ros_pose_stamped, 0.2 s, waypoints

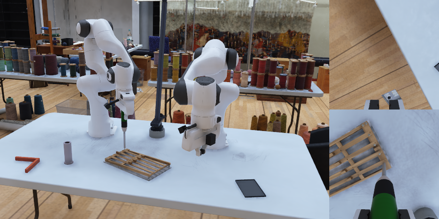R 322 -106 227, 1 0 -100, -80 -60 0, 32. L 771 355 267, 0 0 -100, -87 50 0, 12. Camera 1976 465 808, -93 -20 -30, -21 98 2
right_pose: {position: {x: 0.3219, y: -0.1055, z: 0.2266}, orientation: {x: 0.896, y: -0.445, z: 0.004, w: 0.001}}
right_gripper: {position: 0.0324}
left_pose: {position: {x: 0.7712, y: 0.3551, z: 0.2673}, orientation: {x: 0.501, y: -0.865, z: 0.001, w: 0.003}}
left_gripper: {position: 0.0116}

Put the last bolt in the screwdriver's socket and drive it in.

right_pose: {position: {x: 0.3218, y: -0.1050, z: 0.2257}, orientation: {x: 0.896, y: -0.445, z: 0.004, w: 0.001}}
right_gripper: {position: 0.0003}
left_pose: {position: {x: 0.7711, y: 0.3552, z: 0.2673}, orientation: {x: 0.501, y: -0.865, z: 0.001, w: 0.003}}
